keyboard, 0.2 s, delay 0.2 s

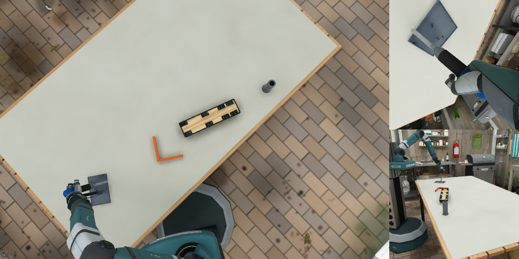R -547 1223 -89, -43 43 80, -42 68 -60, 0, tips 36 63 103, 20 35 71, 5 36 70. Base. Camera 1386, 1 99 11, 100 -1 0

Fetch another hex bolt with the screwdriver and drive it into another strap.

> a14 f11 s13 q5 l6
